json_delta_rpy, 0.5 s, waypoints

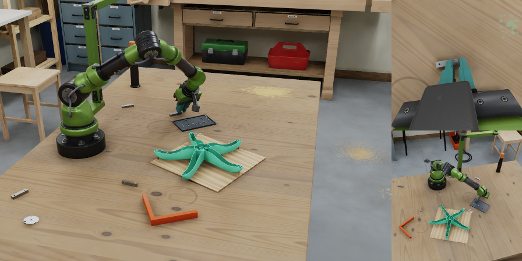R 266 360 30, -41 41 -81, 70 71 1, 13. Camera 788 -1380 809, -23 87 -44, 97 25 -1

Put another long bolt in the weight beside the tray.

{"arm": {"position": {"x": 17.8, "y": -12.7, "z": 21.8}, "rotation": {"roll": -11.3, "pitch": -10.9, "yaw": 1.0}, "grip": 0.34}}
